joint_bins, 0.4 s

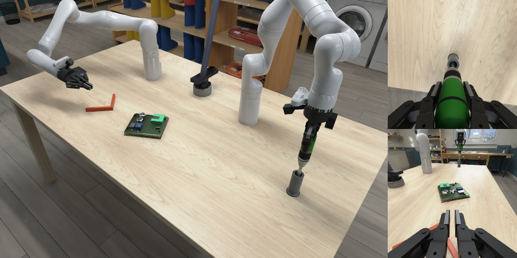R joints -52 79 -53 77 -10 83 121, 492 -302 139, -24 94 -24, 97 25 0, 8. L joints -50 23 6 91 -3 65 137, 330 697 233, 1 0 -100, -99 -17 -1, 39. Camera 1103 897 831, -60 -52 -61, -66 75 0

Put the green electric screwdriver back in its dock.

128 128 128 128 128 128 128 27 127 135 127 140 127 109 129 89
